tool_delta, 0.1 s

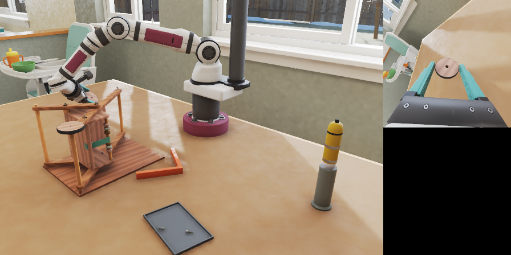R -416 427 1302, 15 49 86, 53 69 -49, 62. Camera 1261, 0 40 92, 100 0 0

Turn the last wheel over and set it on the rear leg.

R488497485501495546497
